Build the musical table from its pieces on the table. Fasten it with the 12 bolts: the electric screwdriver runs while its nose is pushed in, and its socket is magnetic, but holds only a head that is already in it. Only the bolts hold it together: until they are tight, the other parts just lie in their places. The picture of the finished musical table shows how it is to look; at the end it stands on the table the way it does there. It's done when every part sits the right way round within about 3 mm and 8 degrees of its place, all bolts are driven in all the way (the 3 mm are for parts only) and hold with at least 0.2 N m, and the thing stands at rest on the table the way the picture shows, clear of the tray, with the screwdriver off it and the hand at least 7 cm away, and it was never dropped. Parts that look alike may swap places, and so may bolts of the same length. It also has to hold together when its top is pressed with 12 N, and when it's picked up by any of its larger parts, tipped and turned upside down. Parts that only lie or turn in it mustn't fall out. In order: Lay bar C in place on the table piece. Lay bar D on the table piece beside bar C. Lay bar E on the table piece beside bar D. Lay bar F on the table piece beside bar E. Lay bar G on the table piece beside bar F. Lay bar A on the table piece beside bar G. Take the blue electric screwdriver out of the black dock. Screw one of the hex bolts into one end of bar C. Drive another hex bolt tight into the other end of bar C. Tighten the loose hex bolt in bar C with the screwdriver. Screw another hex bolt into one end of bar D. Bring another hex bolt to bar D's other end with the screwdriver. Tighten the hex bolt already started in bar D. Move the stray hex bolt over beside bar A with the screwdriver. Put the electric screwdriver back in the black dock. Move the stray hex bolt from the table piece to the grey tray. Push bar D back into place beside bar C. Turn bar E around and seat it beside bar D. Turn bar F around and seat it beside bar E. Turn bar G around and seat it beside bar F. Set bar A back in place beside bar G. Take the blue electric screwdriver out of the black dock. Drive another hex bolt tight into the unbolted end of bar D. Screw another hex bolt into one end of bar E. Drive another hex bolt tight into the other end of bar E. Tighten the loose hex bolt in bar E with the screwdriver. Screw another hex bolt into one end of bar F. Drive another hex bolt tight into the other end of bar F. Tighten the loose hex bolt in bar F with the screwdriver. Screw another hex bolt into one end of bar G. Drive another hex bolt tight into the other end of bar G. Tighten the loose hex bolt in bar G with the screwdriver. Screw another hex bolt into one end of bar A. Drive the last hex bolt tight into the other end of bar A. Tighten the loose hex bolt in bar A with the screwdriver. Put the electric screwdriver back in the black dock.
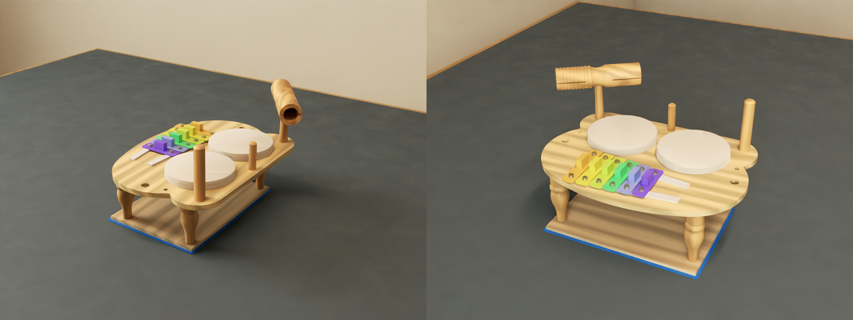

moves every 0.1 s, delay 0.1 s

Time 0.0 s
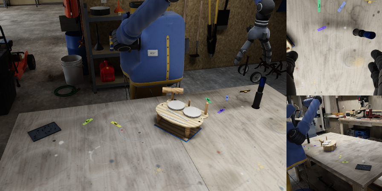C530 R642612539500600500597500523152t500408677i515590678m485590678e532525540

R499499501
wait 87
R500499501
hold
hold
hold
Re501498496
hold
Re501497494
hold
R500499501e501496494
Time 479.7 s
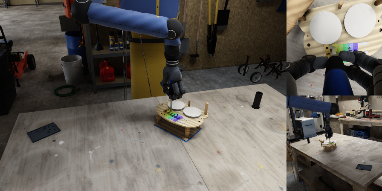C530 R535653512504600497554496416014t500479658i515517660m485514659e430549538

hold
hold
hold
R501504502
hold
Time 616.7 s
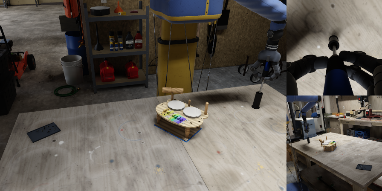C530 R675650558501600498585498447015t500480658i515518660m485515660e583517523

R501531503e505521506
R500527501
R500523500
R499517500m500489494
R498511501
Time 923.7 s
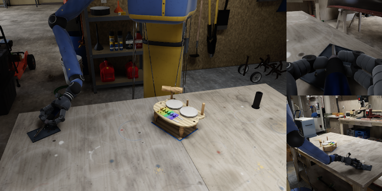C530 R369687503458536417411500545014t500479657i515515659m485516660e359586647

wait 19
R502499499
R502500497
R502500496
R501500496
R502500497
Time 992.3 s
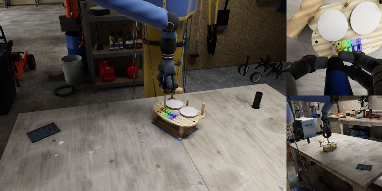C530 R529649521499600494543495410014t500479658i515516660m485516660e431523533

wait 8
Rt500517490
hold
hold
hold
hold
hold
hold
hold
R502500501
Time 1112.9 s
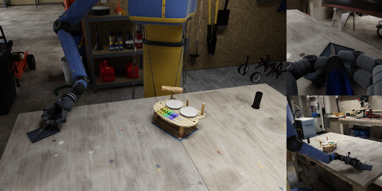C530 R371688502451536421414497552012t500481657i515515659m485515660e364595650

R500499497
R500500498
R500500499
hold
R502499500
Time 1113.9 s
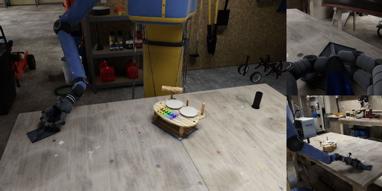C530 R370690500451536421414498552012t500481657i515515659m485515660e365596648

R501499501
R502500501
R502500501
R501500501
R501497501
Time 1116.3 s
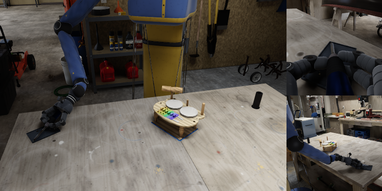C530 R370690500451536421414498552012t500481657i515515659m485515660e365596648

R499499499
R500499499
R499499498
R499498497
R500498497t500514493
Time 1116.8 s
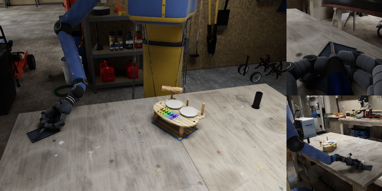C530 R369691499451536420414498552012t500481657i515515659m485515660e366596647

R501499497
R502499497
R503498496
R503498496
R502498496
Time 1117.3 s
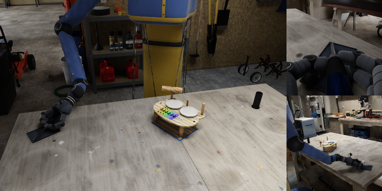C530 R369691498451536421415497552012t500481657i515515659m485515660e366597647

R502499497m500486491
R502499497
R501499497
R502498497
R501498497
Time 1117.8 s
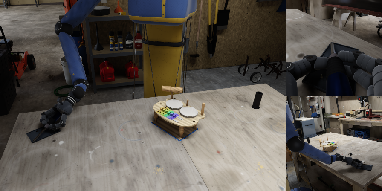C530 R370691498451536421415497552012t500481657i515515659m485515660e367597646

hold
R499499497
hold
R500499496
R500499496
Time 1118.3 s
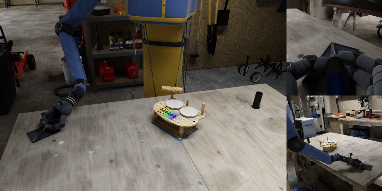C530 R370691497451536421414497552012t500481657i515515659m485515660e367598646

hold
hold
hold
hold
hold
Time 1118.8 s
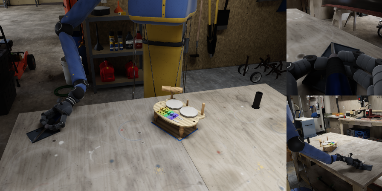C530 R370691497451536421414497552012t500481657i515515659m485515659e367598646

hold
hold
hold
R500498498
R500498499
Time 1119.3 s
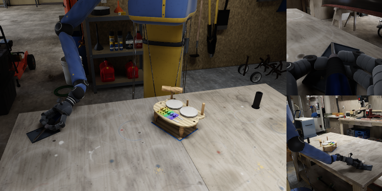C530 R370691497451536421414497552012t500481657i515515659m485515659e367598646

R500497501
R501497503
R501495509
R502492517e492493509
R502491517
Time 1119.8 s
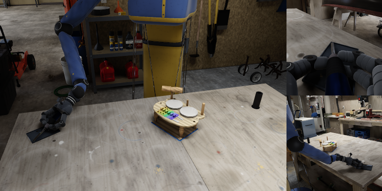C530 R370690500451536421414498552012t500481657i515515659m485515659e365596649

R502493512
R502496506
hold
hold
hold
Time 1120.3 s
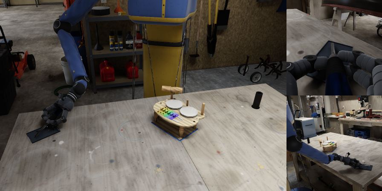C530 R371689504451536421414498552012t500481657i515515659m485515659e363595651

hold
hold
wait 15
R501494501
R503485501
R507476502501498500500
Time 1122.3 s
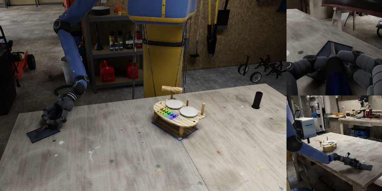C530 R370688504451536421414498552012t500481657i515515659m485515659e363595651

R516471506503494499500e481478509
R526469509506490498500
R535471510509486498500
R542475510510482498500e474463512
R542477510512479498500m500487492
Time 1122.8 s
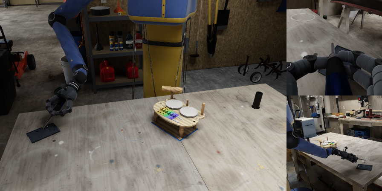C530 R381675507463544418408495539012t500481657i515515659m485515659e354583657

R541478508514477499500
R540479506514476499500e479461500
R540482504514477500500
R538482501515477501500
R535483499515476502500e492476476
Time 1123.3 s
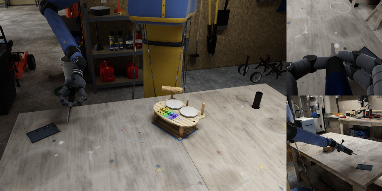C530 R407664511498565424401491495012t500481657i515515659m485515659e342563656

R534483497515476503500
R536483495515477505500
R539483494515477506500
R541483494514477507500e509491445
R543483495513477508500
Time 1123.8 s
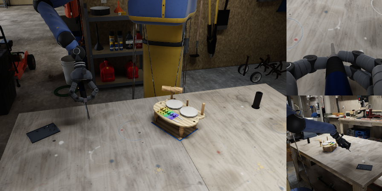C530 R427657509519582446413489452012t500481657i515515659m485515659e343556635

R544483495513477509500
R547484494512477510500e524493430
R549485493511477510500
R551486493510477511500
R552487495509478512500e541491426
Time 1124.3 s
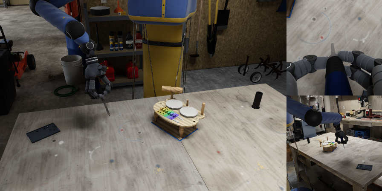C530 R451650507522594472444489418011t500481657i515515659m485515659e356553600

R553487495507478512500
R553488497506479512500
R552489498505480512500e551488438
R550490499504481511500e551475440
R551489502503482511500i500487493e552456439
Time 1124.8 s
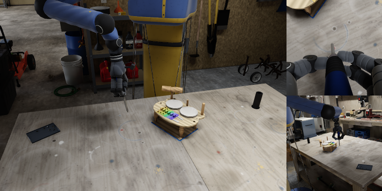C530 R475645506510599488478490403011t500481657i515515659m485515659e376549572

R551489505501482511500e557444440
R550490505501483510500e560441446
R548491505501484509500e562451456
R548491507500484507500e563453463
R548492509500485505500m500488493e563452469
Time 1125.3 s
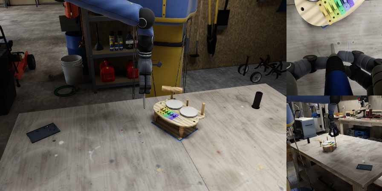C530 R502641507495599491513492401011t500481657i515515659m485514659e408522542

R549493510500485502500e555469478
R550492510500486500500t500515492
R544498510501488500500
R535502506501491500500
R522510504501495499500e518509497
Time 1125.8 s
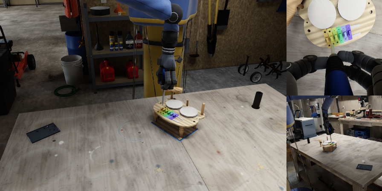C530 R527639512493599489540492408011t500481657i515515659m485514659e436509530

R510511501500498499500
R503506500
hold
hold
R501498501
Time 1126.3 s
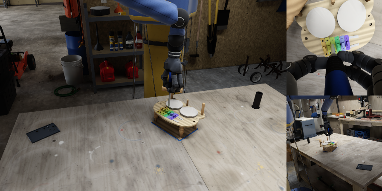C530 R533644513494599489544493410011t500481657i515515659m485514659e442512529

hold
hold
hold
hold
hold
Rm500488494
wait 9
R502499501
R503501501
R503502502
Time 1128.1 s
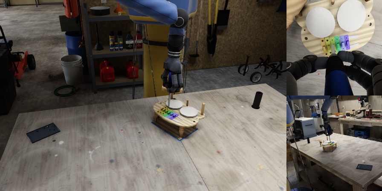C530 R533644513494599489544493410011t500481657i515515659m485514659e442513529

R503502502
R503503502
R504503502
R504503502
R503503502
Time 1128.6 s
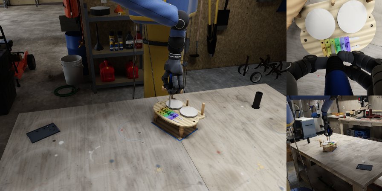C530 R534646513494599489544493410011t500481657i515515659m485514659e443514529

R502503502
R501503502t500515491
R501503501
R501502501
R502500501
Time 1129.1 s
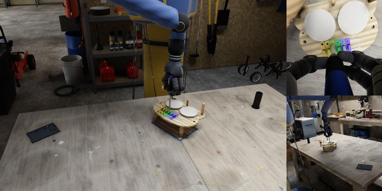C530 R534649513494599489544493410011t500481657i515515659m485514659e443516529

R502499501
R502499500
R501500500
R501500500
R501498501
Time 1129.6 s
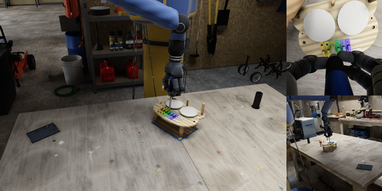C530 R535649513494599489544493410011t500481657i515515659m485514659e444517529

R501498501m500489494
hold
hold
hold
hold
hold
hold
hold
Ri500486492
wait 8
R501499500
R502499500
hold
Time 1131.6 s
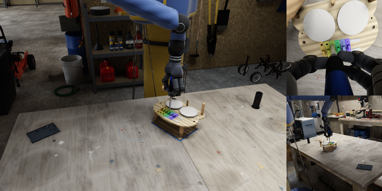C530 R535649513494599489544493410011t500481657i515515659m485514659e444517529

R502500501m500489495
R501500502
hold
R500499501
hold
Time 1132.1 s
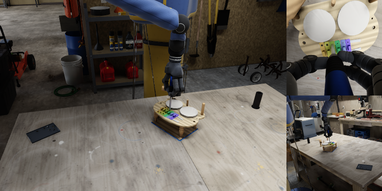C530 R535650513494599489544493410011t500481657i515515659m485514659e444517529

R500498500
hold
R501499500
R502500500
hold
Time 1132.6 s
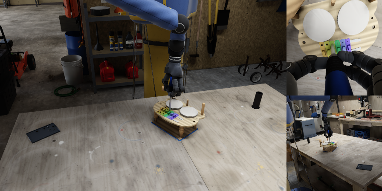C530 R535650513494599489544493410011t500481657i515515659m485514659e443517529

hold
R501499501
hold
hold
hold
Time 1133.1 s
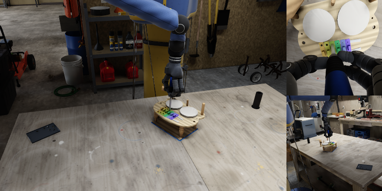C530 R535650513494599489544493410011t500481657i515515659m485514659e444518529

Re480560514
hold
hold
hold
R502499502499500501500
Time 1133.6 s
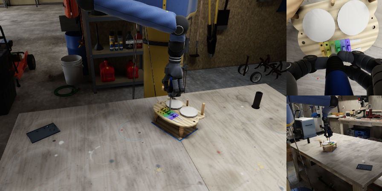C530 R535650513494599489544493410011t500481657i515515659m485514659e438533533

hold
R501498501
hold
hold
hold
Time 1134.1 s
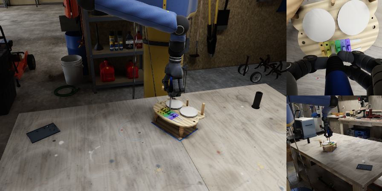C530 R535650513494599489544493410011t500481657i515515659m485514659e439532533

hold
hold
hold
hold
hold
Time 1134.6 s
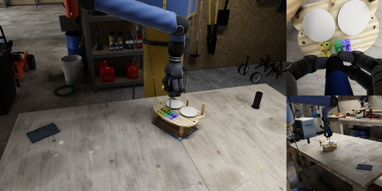C530 R535650513494599489544493410011t500481657i515515659m485514659e439533533

hold
R501499501e501496499
R500500501e502491497
R501501501e503489497
R501503501e505489497
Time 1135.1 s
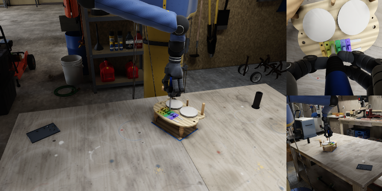C530 R535651513494599489544492410011t500481657i515515659m485514659e439530532

R502503500e506489497
R502503499e506491497
R501503500e505490498
Re503491498
R500502501
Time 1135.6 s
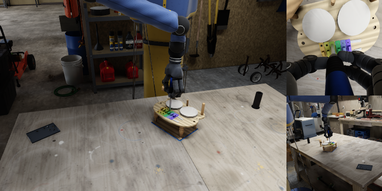C530 R535651513494599489544493410011t500481657i515515659m485514659e442524530

R500502502
hold
R500502501
hold
R500501500
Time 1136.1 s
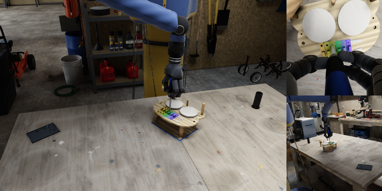C530 R535651513494599489544492411011t500481657i515515659m485514659e442522530

hold
hold
R501502500
R501502501
R501501501
